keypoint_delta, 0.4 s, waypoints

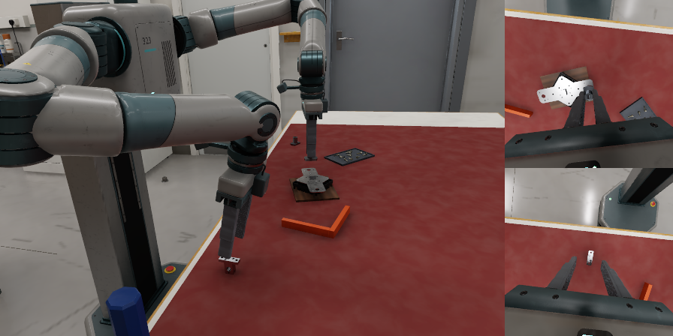R -63 408 629, -22 97 7, 32 0 95, 60. L 155 396 1075, -1 100 1, 4 -1 100, 18. Base. Camera 488, -2 38 93, 100 6 0

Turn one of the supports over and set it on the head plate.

R500500500 L494527501497499480501499517 B500500500
